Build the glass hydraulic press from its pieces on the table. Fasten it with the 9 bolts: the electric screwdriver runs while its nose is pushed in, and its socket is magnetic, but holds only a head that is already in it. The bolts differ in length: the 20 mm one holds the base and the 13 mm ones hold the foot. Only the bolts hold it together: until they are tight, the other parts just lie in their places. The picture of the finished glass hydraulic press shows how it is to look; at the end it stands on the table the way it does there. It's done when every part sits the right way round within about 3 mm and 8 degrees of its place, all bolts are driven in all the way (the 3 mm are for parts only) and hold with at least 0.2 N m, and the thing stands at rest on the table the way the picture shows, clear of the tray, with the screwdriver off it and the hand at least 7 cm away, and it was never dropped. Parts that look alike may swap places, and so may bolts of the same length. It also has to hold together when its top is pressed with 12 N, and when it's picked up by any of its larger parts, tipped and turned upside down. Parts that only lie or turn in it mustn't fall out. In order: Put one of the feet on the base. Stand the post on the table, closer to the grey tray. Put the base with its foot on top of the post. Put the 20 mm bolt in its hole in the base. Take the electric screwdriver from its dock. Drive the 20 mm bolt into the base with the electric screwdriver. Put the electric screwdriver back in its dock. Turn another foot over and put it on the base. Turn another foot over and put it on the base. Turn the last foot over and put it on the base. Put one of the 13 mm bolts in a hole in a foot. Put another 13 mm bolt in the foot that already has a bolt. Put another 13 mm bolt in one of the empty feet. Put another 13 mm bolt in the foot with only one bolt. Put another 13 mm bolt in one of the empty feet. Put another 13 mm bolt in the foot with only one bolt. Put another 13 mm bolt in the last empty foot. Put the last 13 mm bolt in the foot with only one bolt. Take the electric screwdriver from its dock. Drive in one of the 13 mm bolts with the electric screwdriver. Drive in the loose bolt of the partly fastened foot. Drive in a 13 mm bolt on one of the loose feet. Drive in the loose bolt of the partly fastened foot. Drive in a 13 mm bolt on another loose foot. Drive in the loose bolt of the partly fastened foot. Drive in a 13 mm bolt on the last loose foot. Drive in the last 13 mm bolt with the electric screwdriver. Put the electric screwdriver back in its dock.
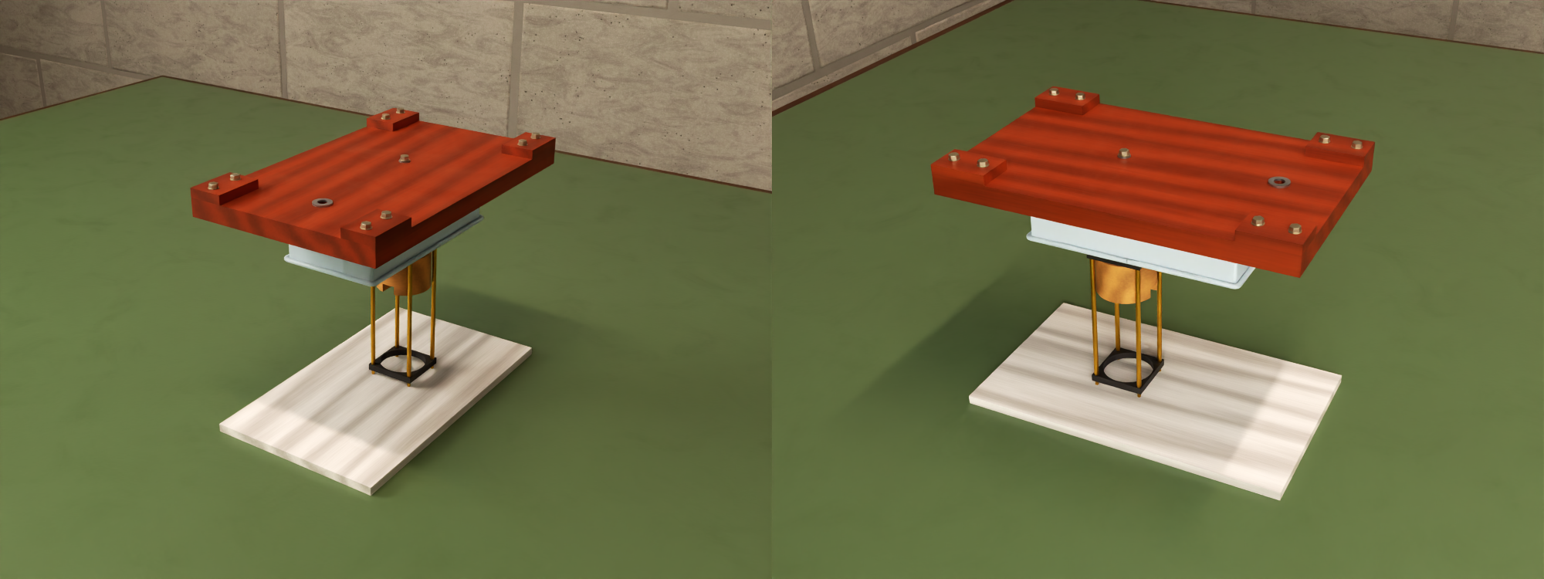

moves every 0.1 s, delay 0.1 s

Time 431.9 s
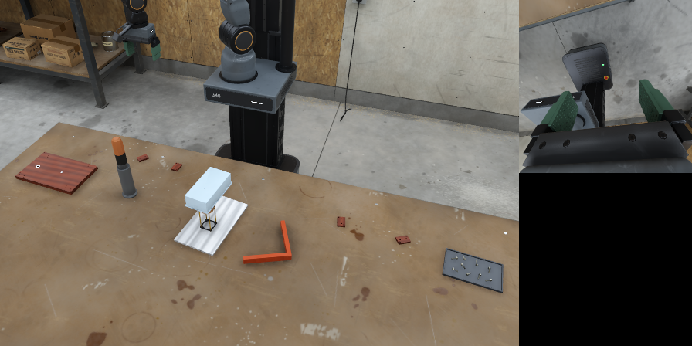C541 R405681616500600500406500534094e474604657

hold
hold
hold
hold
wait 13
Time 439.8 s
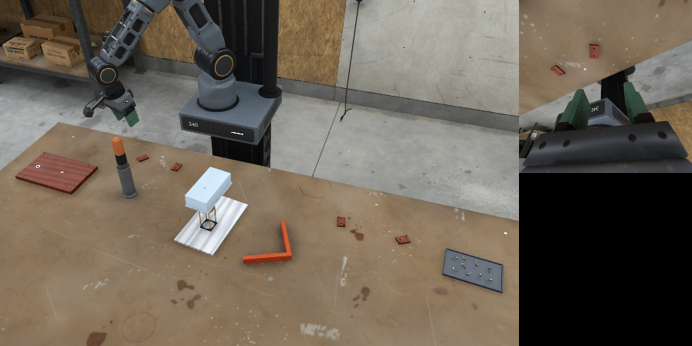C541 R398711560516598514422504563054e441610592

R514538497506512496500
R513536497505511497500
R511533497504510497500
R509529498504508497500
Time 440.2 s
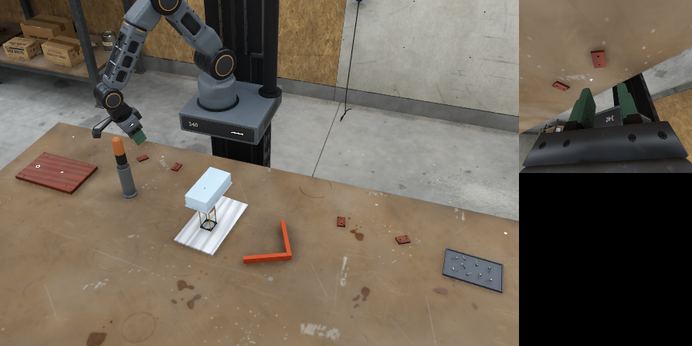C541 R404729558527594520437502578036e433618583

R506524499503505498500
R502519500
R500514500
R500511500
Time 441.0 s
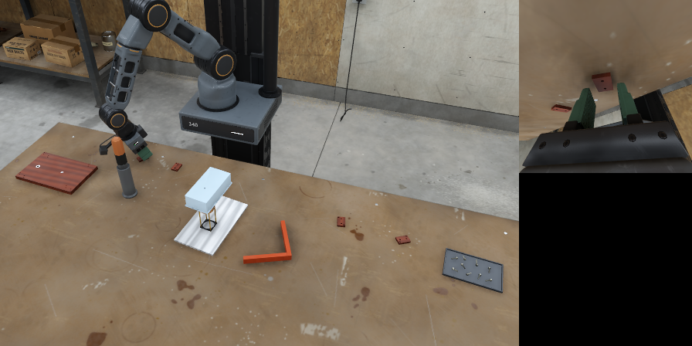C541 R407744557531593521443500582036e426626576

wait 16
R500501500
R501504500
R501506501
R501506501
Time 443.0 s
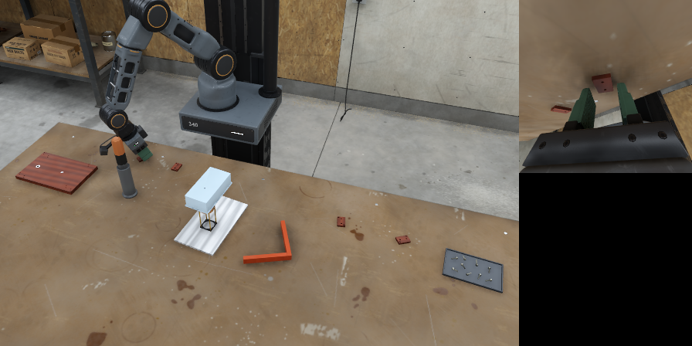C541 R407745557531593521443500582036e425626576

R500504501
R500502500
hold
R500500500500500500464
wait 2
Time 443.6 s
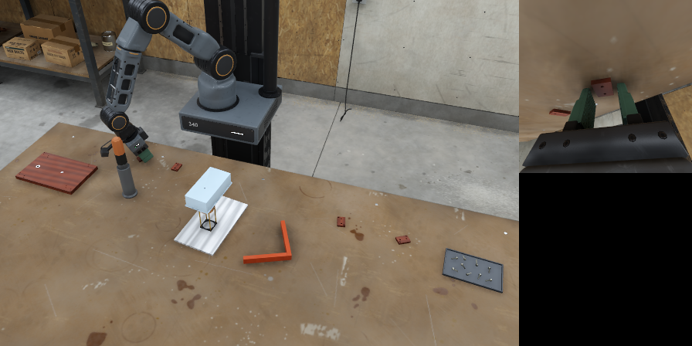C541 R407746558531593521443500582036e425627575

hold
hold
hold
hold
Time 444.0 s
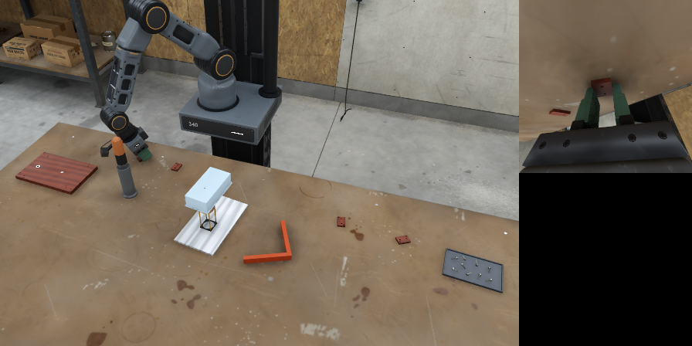C541 R407746558531593521443500582023e425627575

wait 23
R500497500
R500494500
R500491500
R499489500
R495488498500504500500
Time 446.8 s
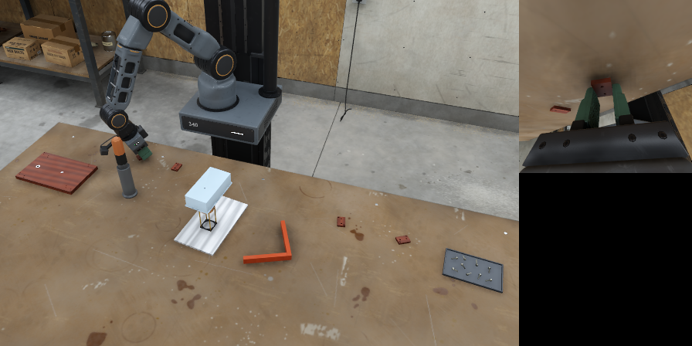C541 R407744558531593521443500582023e426626576

R490489495500507500500
R485490493500510500500
R483491491500513500500
R480492490500515500500
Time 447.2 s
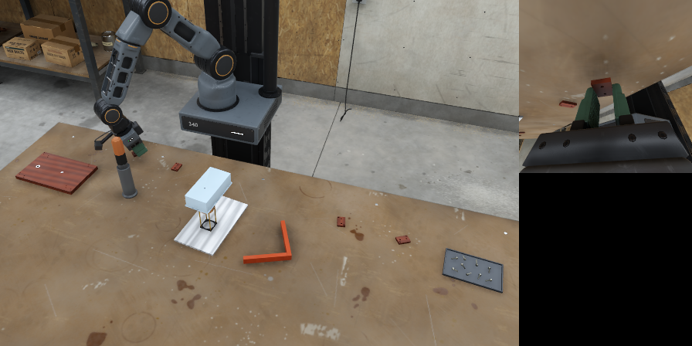C541 R404739556533593519449500586023e426624578

R478493489500516500500
R475493489500517500500
R474493488500518500500
R474495488500518501500
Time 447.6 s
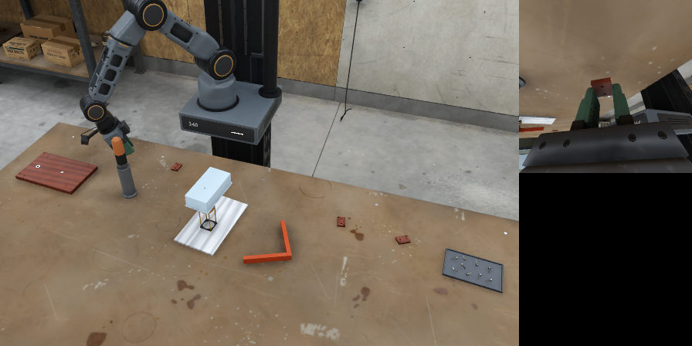C541 R394736551536593510473500596023e422627579

R473495487500518501500
R473496488500518500500
R473497488500518500500
R475499489500517500500
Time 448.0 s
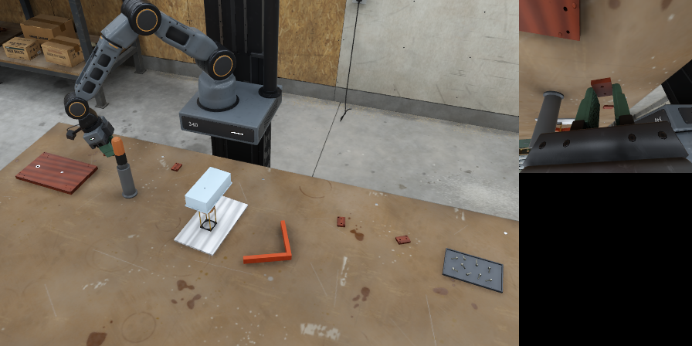C541 R382733546538593501499499600023e417631580

R476500490500516500500
R478502491499515501500
R481503492499513501500
R485505493500511500500
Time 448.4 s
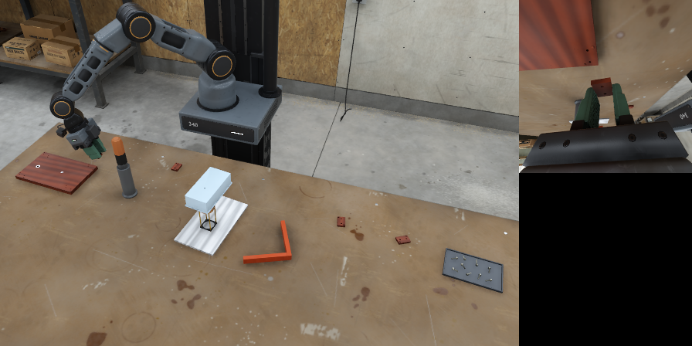C541 R372733542537593492523500597023e412636580

R488508494500508500500
R493512497
R498513499
R500512500500501500500
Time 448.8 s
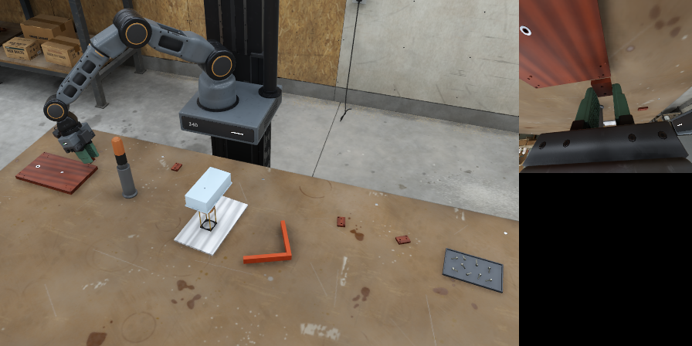C541 R367737539535593487535500594023e409641579

R500508500
R500504501
hold
R500500500
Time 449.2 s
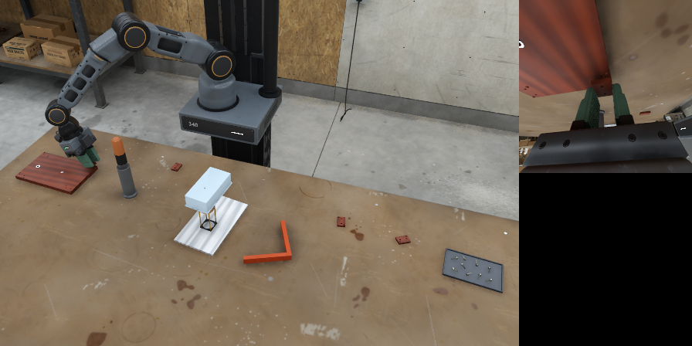C541 R367740539535593487536500593023e408643579

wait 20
R500501500
R500503500
R500505500
R500505500
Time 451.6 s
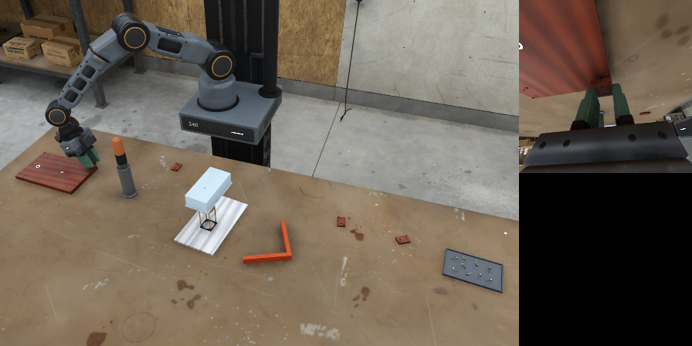C541 R367741539535593487535500593023e408643579

R500504500
R500503500
hold
hold
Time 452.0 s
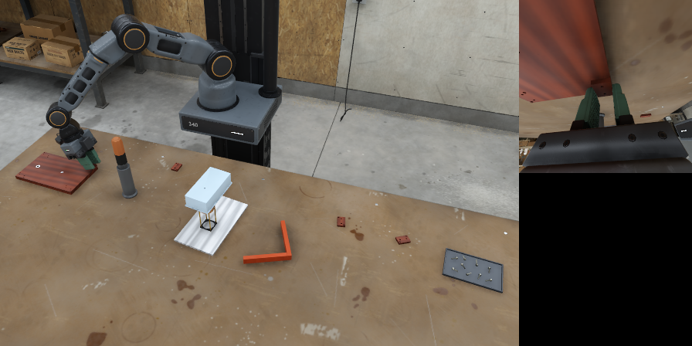C541 R367743539535593487535500593023e407644579

hold
R500500500500500500514
R500500500500500500511
hold
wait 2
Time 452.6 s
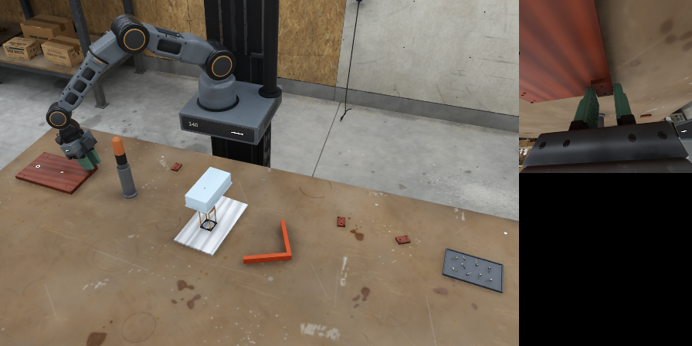C541 R367743539535593487535500594030e407644579

hold
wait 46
R500498500
R500495500
R500490500
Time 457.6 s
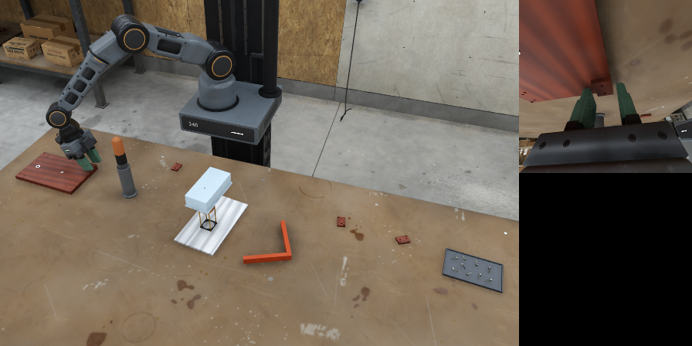C541 R367742539535593487535500594034e407644579

R500486500
R501482496500498501500
R504479489499496502540
R506476482498494504540
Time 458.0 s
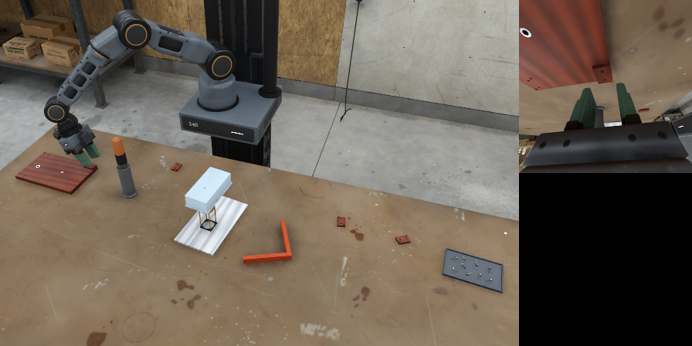C541 R367736538534593487534501594034e409641579

R508475477498493505540
R510473473498491505540
R511472469498490506540
R513473466497489507537
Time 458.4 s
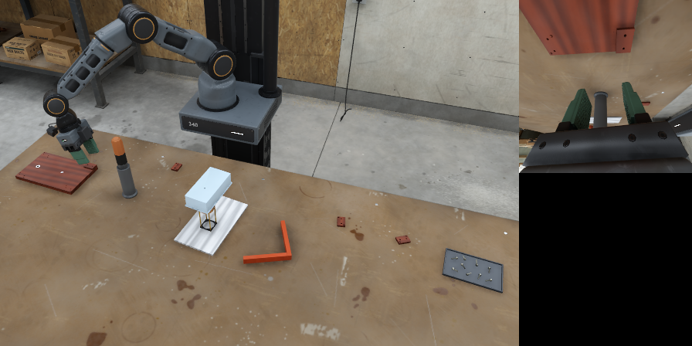C541 R371725528529595488522505597054e415635577

R514475464497488507500
R516477463497487507500
R516478462497486507500
R519479461496486507500
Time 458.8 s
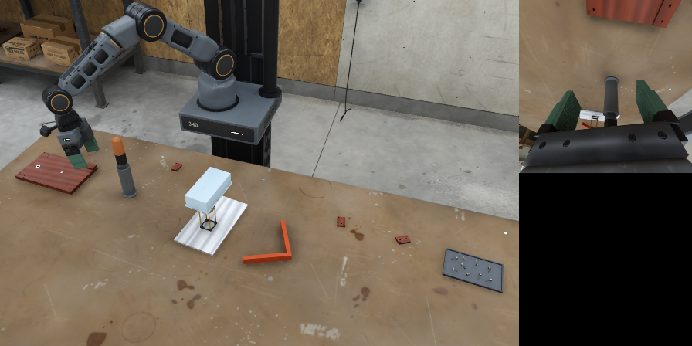C541 R377714513521597489503511599086e422632572

R520481461496486507500
R523482462497486506500
R526483463498486506500
R531485466498485506500
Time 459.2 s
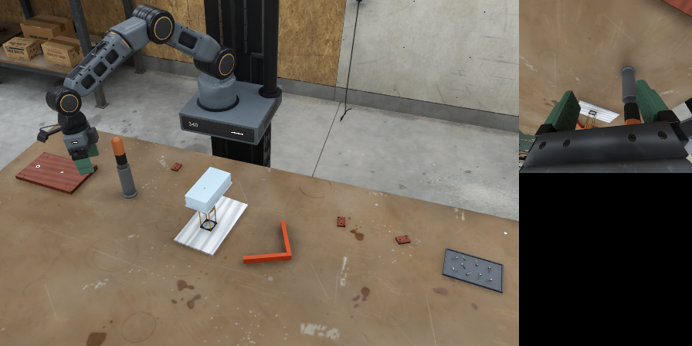C541 R386706496514598488481515597086e429631566

R535486469498485505500
R538487474499485504500
R542489478500485504500
R546491482500485504500
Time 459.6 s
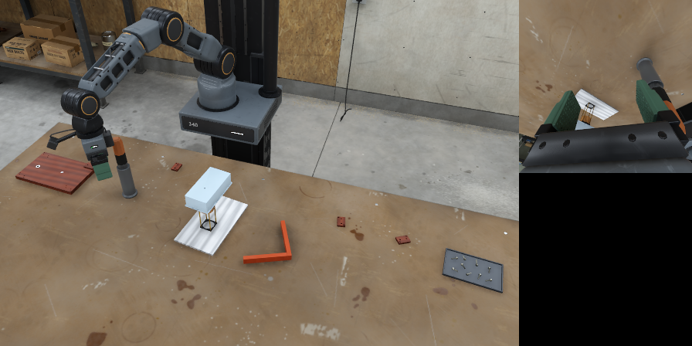C541 R402700484509599489459514590086e437631561

R547493486500485503500
R548494489501485502500
R548495491502485502500
R550496493502486503500
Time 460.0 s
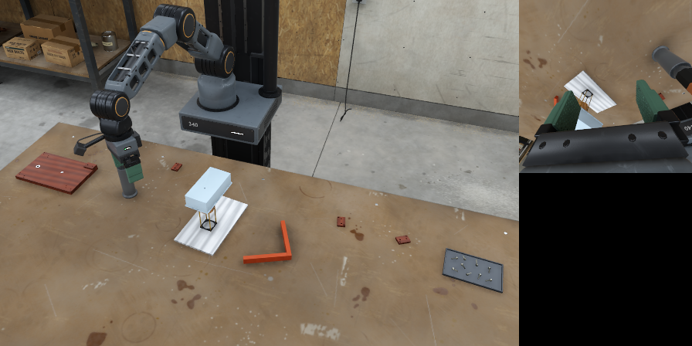C541 R422697478506599492439511579086e446628559

R551497495502486502500
R550498498502486502500
R549500499502486502500
R547501500502487502500
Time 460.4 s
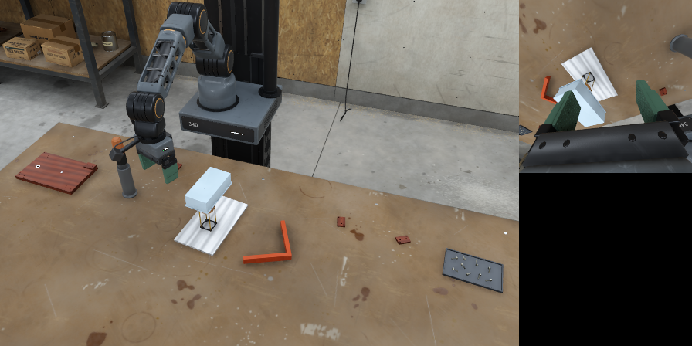C541 R443696476504600496424506565086e456625559

R544502501502488502500
R541504501502489501500
R537505501501490501500
R530507502501492501500
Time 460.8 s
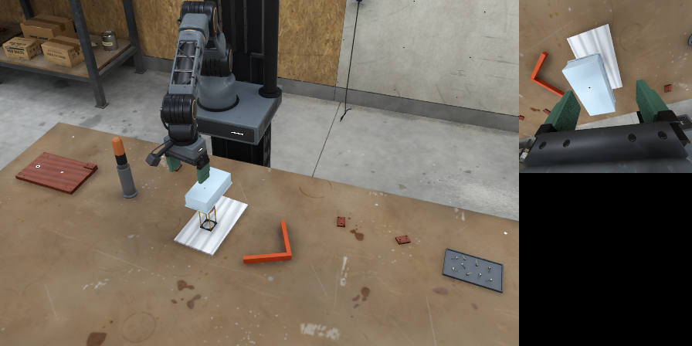C541 R462697476502600499414502550086e464625558

R525508503501493501500
R515511502
R506514500
R500513500
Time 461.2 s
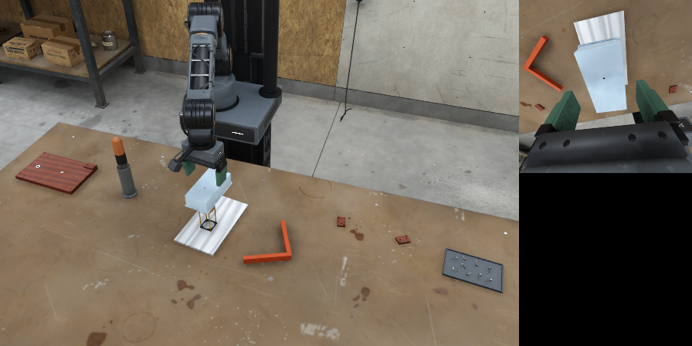C541 R471702477500600500410500543086e469625558

R500510500500500500500
R500506501
hold
R499500500
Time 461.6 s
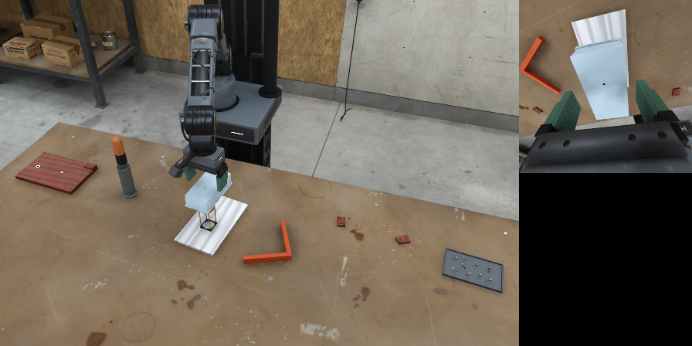C541 R471705477500600500410500543086e469626557

hold
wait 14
R500501500
R500507500
R501515500
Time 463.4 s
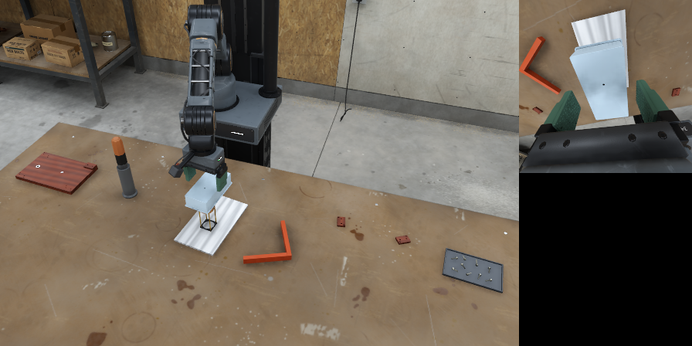C541 R470705477500600500410500543086e469626556

R501517500
R500515500
R500510500
R500507500
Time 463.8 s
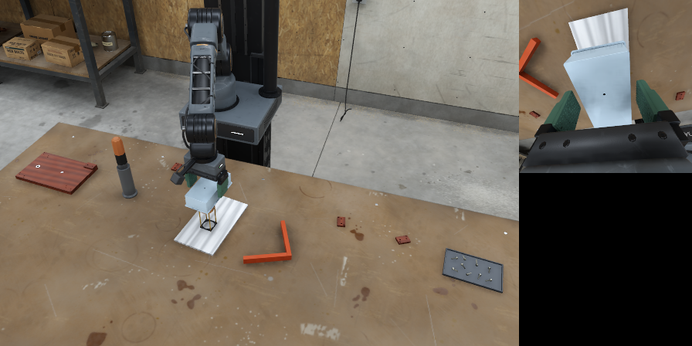C541 R471712477500600500410500543086e469628555

R500504500
hold
hold
R500499500500500500460
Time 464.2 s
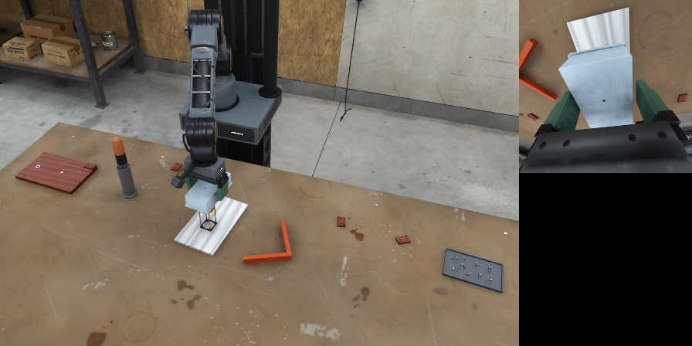C541 R471714477500600500410500543086e469629554

R500499500500500500460
R500500500500500500460
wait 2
R500500500500500500460
R500500500500500500460
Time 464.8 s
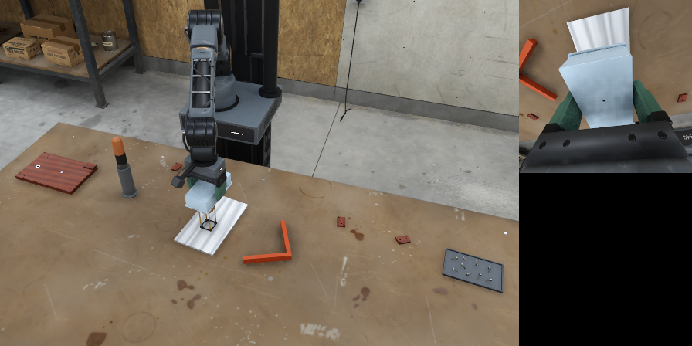C541 R471714477500600500410500543071e469629554

R500500500500500500490
R500500500500500500490
R500500500500500500490
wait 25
R500498500
R500496500
R500491500
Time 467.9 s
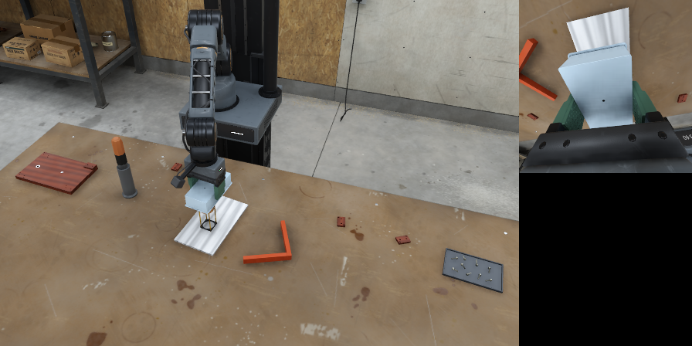C541 R471714477500600500410500543067e469629554

R500486500
R502485501500502500500
R506488502500505500500
R510491504500507500500
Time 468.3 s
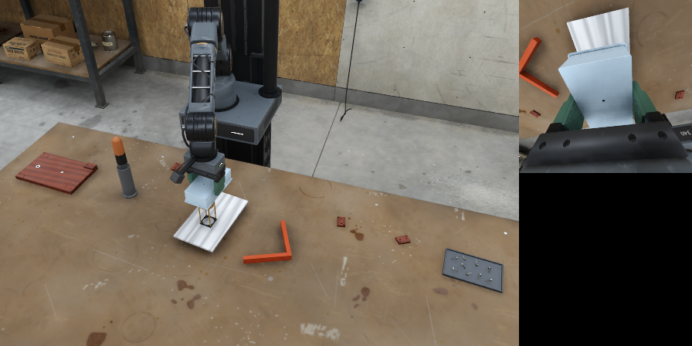C541 R471709477500600500410500544067e469627555

R513493506500509500500
R516495507500512500500
R519497508500514500500
R520498509500515500500
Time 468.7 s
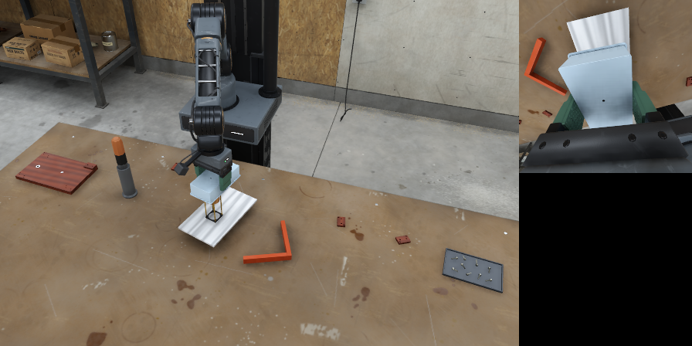C541 R476707479500600500417500556067e471625558

R521499510500515500500
R523498511500516500500
R524497512500517500500
R525496512500518500500
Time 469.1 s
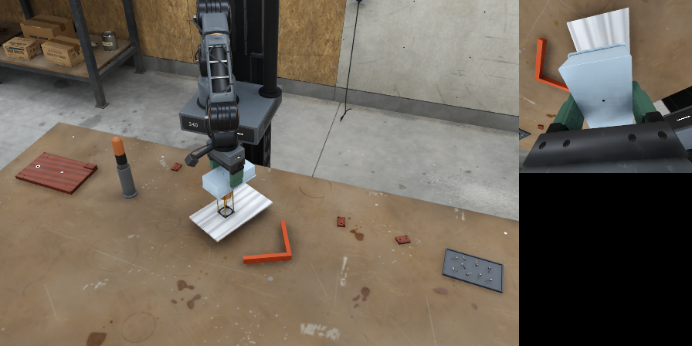C541 R486706483500600500433500574067e475623561

R525495513500518499500
R526495513500518499500
R526495513500518500500
R526495513500518500500
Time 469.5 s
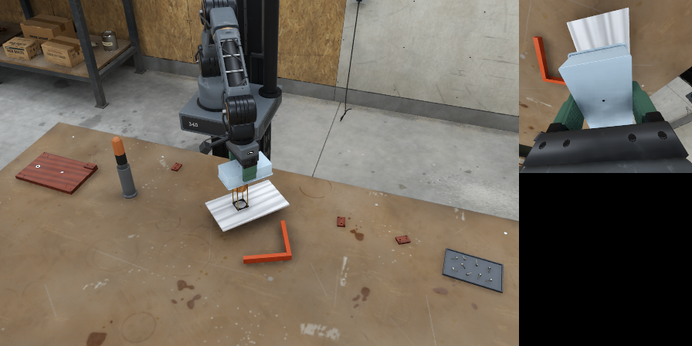C541 R496705489500600500455501589067e479620564

R526496514500519500500
R525496513500519500500
R524496512500518500500
R524497512501518500500
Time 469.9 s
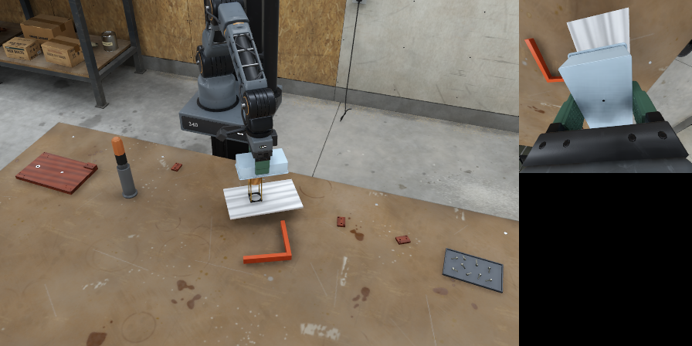C541 R508703494500600499481501598067e483619568

R524498512501518500500
R523499512500518500500
R522499512500517500500
R520500511500516500500
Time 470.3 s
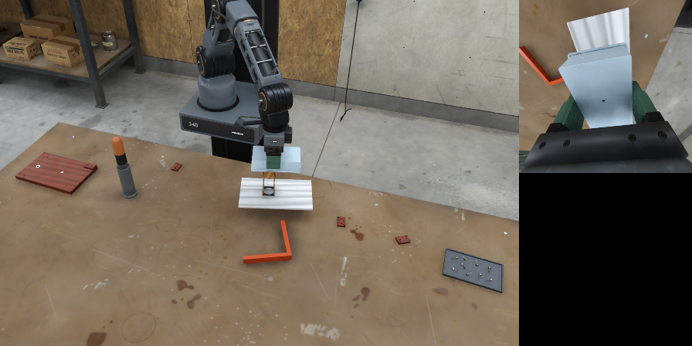C541 R518703499500600500508500600067e486618570

R520501509500515499500
R518502509500514499500
R515503508500513500500
R512505507500511500500
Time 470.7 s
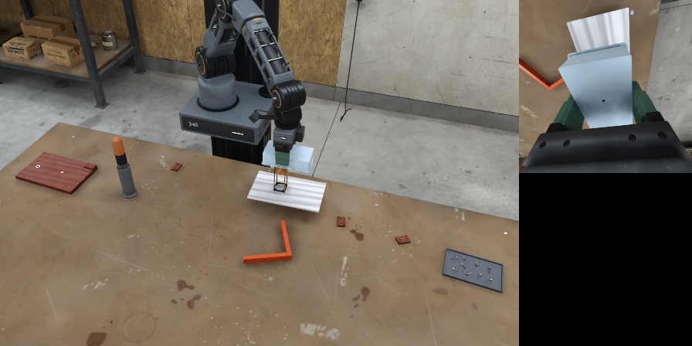C541 R526703503500600500531500595067e489618571

R510507506500508500500
R506510504500505500500
R503512502
R500512501
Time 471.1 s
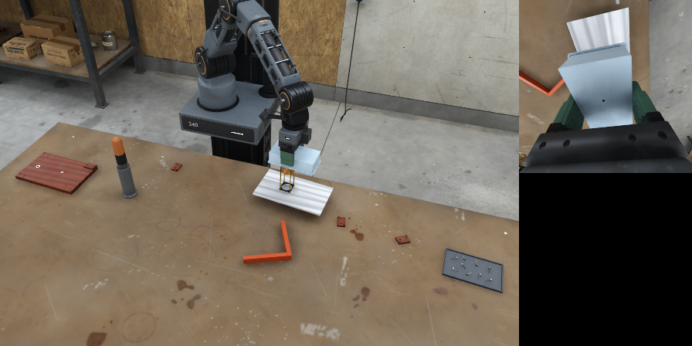C541 R530707506500600500543500590067e492619571

R500510501500500500500
R500506500
hold
hold
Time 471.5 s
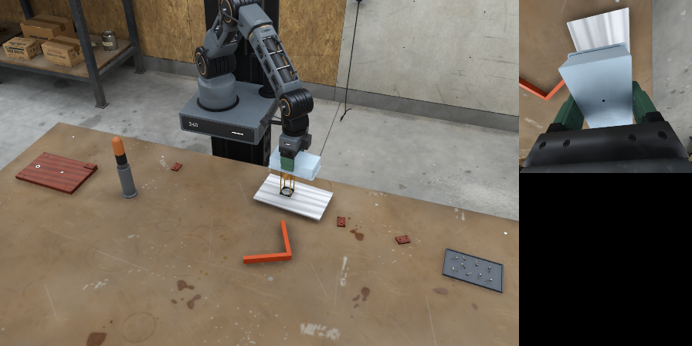C541 R531712506500600500543500590067e493621570

hold
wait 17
R500500500
R500502500
R500504500
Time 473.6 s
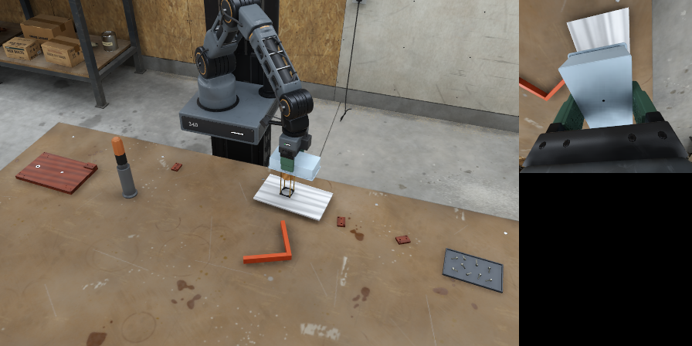C541 R531712506500600500543500590067e493621570

R500505500
R500504500
hold
hold
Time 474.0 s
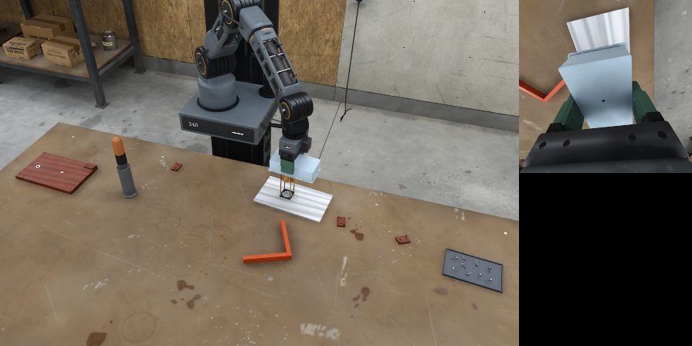C541 R531714506500600500543500590067e493621569

hold
hold
R499500500500500500519
hold
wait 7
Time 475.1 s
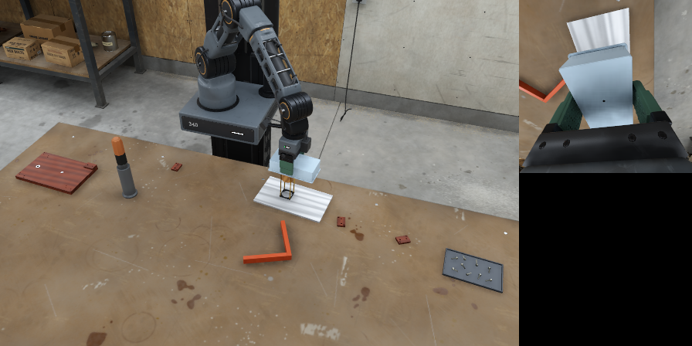C541 R531714506500600500543500590080e493621569

hold
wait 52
R500497500
R500494500
R500483500
